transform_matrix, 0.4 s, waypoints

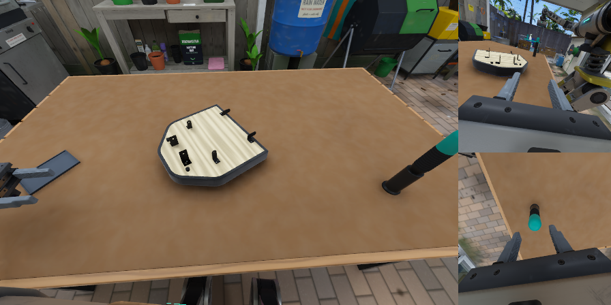R 416 -467 280, 0 1 -100, 99 13 0, 58. L 282 439 140, 17 -98 0, -98 -17 1, 58. Base. Head 4 50. Camera 117 6 486, 64 4 -77, 7 -100 0
right matrix: -0.134 0.991 0.001 0.416 0.991 0.134 0.014 -0.467 0.013 0.003 -1.000 0.280; gripper: 0.058
left matrix: 0.014 -0.985 0.173 0.282 -0.001 -0.173 -0.985 0.439 1.000 0.013 -0.004 0.140; gripper: 0.058
base: 0.000 0.000 0.000
head: 0.069 0.873

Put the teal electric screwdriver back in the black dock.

right matrix: -0.132 0.991 0.000 0.416 0.991 0.132 0.014 -0.468 0.013 0.002 -1.000 0.287
left matrix: 0.013 -0.985 0.172 0.282 -0.002 -0.172 -0.985 0.439 1.000 0.013 -0.004 0.140
head: 0.067 0.873
